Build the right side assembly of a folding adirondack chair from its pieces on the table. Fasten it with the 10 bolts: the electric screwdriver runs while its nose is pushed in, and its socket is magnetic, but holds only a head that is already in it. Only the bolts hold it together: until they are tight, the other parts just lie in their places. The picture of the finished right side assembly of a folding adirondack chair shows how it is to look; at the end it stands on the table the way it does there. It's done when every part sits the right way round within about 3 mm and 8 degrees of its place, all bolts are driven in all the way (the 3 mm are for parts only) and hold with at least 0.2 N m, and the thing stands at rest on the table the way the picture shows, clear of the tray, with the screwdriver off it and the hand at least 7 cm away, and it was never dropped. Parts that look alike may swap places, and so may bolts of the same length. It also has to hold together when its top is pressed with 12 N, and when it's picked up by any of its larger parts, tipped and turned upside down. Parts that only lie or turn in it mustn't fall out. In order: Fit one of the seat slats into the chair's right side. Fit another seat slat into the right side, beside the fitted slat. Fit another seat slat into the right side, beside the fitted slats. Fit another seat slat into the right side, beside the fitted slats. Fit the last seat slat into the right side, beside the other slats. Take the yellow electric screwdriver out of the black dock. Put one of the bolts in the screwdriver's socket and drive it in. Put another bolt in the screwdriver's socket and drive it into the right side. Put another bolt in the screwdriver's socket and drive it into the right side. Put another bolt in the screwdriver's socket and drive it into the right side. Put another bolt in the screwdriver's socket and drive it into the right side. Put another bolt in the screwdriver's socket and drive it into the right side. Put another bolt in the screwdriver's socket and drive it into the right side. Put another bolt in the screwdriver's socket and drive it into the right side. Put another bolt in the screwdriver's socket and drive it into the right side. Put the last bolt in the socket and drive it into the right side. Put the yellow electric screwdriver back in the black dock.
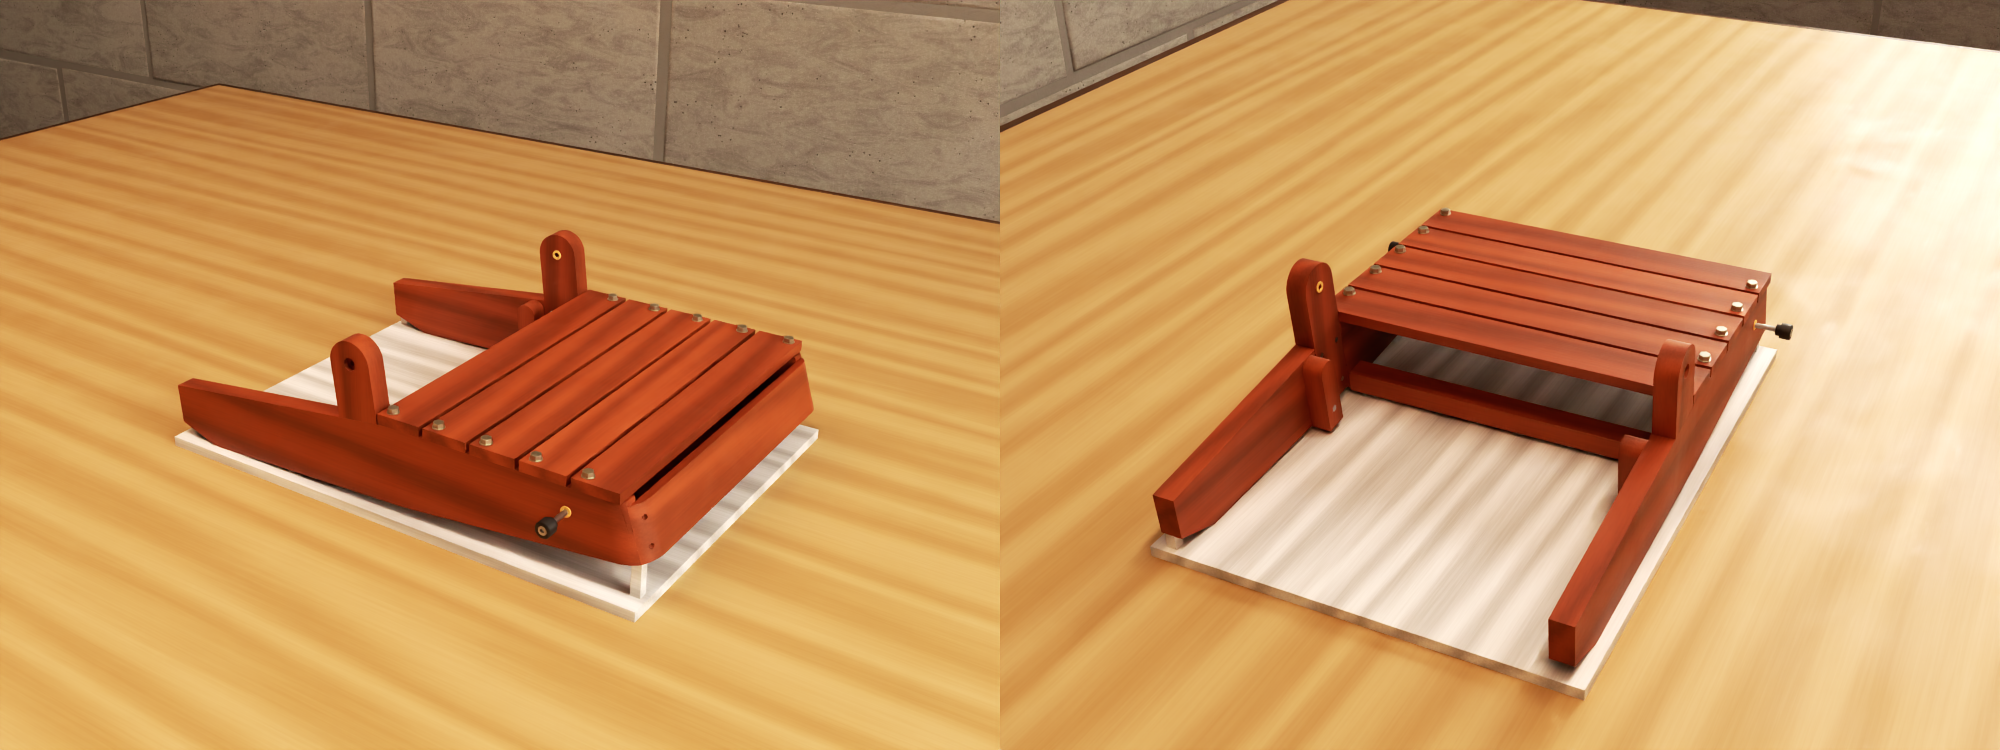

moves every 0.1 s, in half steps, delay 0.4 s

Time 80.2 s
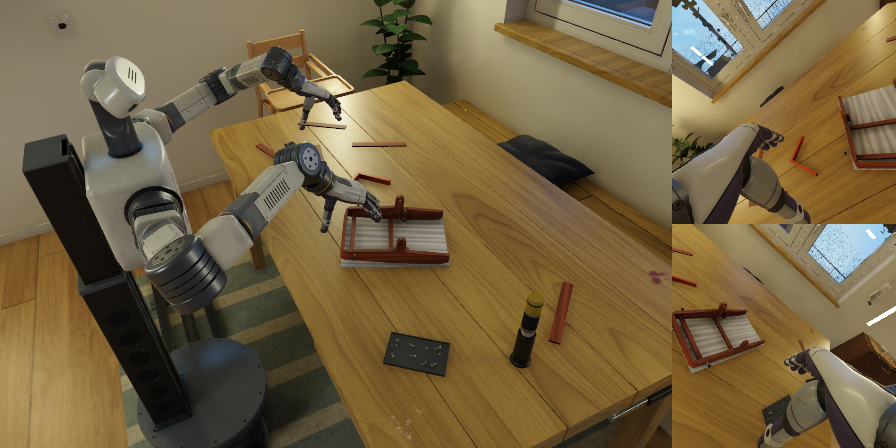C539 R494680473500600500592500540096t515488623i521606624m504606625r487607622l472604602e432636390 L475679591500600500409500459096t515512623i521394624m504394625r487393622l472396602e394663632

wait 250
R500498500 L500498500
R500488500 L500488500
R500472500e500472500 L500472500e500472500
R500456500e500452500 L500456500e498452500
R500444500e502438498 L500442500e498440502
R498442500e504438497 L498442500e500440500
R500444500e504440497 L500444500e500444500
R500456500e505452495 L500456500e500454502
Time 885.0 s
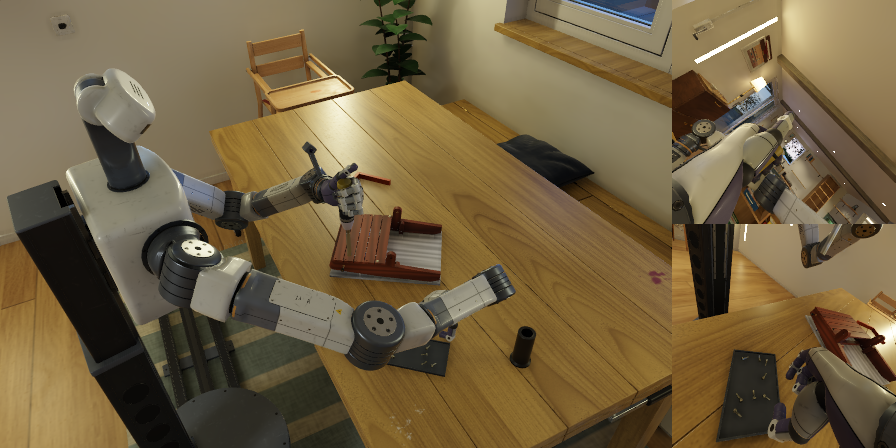C539 R540747444486598486428500570022t517521607i517573607m507543574r490540566l479539559e503683393 L488657460478475406405527515000t568406580i522451587m505455583r489458579l471454575e410717537

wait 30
Rt500504500i500497500
R498506500t501510500i501492500
R498516498t501507498i501494498m500500499r500500499l500501499
R495532497500502500500t501512495i502489495m500500497r500500497l500501498
R493548493500504500500t502516492i503485492l501500497
R492552491500504500500m500500497r500500497l501501497
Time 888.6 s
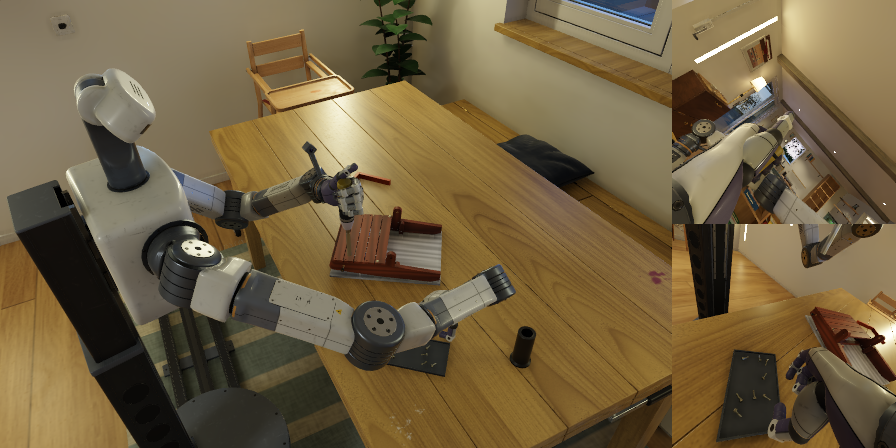C539 R540747444486598486428500570021t517522607i517572607m507543574r490540566l479539559e503683393 L488657460478476406405527515000t568406580i522451587m505455583r489458579l471454575e410717537

R495542493500504500500t501511496i501491497m500500497r500500497
R497530496t500506499i500495501m500500497r500500497l500500498e499506504
R500522498t500505499i500495501m500500497r500500497l500500498
R500516500t499491504i498507505m499500505r500500505l500499504
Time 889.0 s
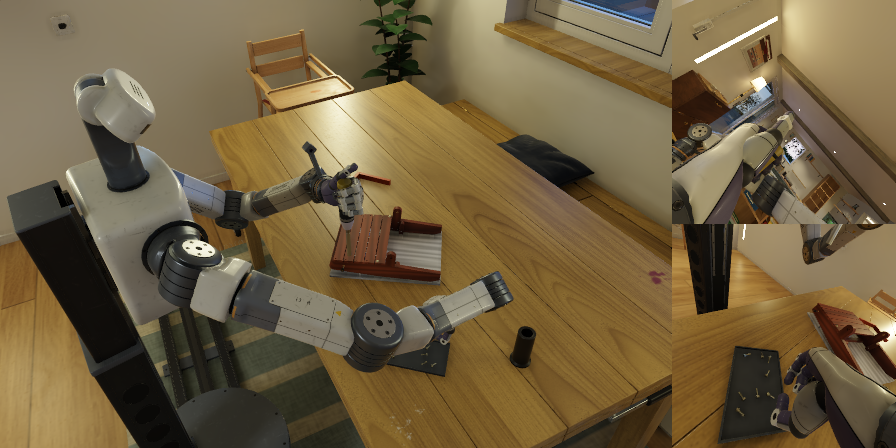C539 R539752443485598486429500571000t518536602i519559603m507543572r490540563l479539557e502685393 L488657460478476406405527515000t568406580i522451587m505455583r489458579l471454575e410717537

R500510500t499491504l500499505
R500508498i499507504
R500506498t500496502
Rm500500501l500500501
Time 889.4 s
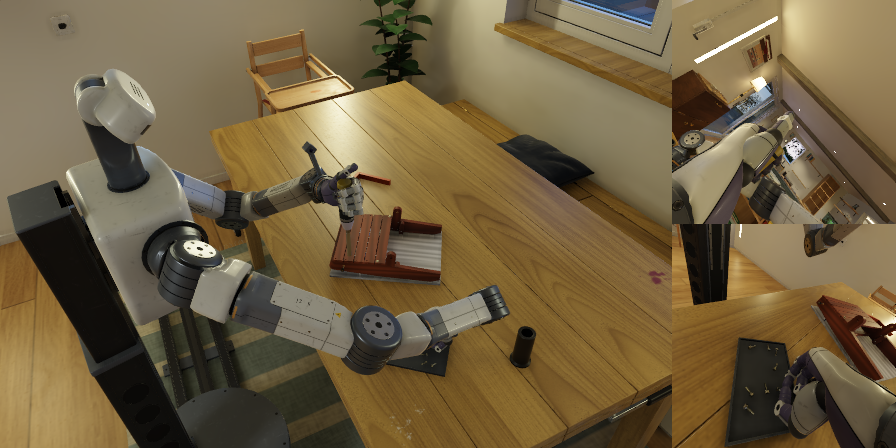C539 R539759442485598486430500572000t518542603i519554603m507544568r490540560l479540554e501687394 L488657460478476406405527515000t568406580i522451587m505455583r489458579l471454575e410717537

R498506500
hold
Rt500498501i499501500
hold
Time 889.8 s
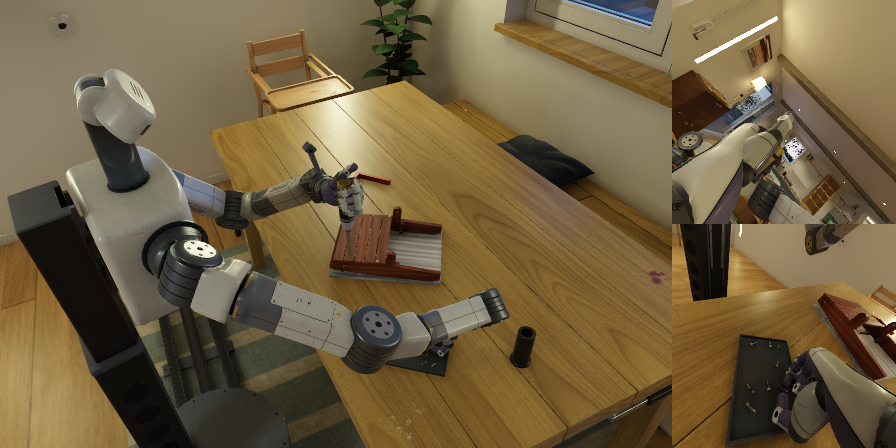C539 R539761442485598486430500572003t517534606i518561608m506543574r490540566l479539559e501688395 L488657460478476406405527515000t568406580i522451587m505455583r489458579l471454575e410717537

hold
Ri499501501
Rt500498502
Rt500499501i500501501
Rt500502500i500498500m500500499l500500499
Rt501505498i501496498m500500497r500500497l500500498
Rt501506498i501494498l501500497
R500504498m500500497r500500497
Rt500503499m500500497r500500497l501501497
Ri500498500m500500497
Rt500502500i500498500m500500497r500500497l500500498
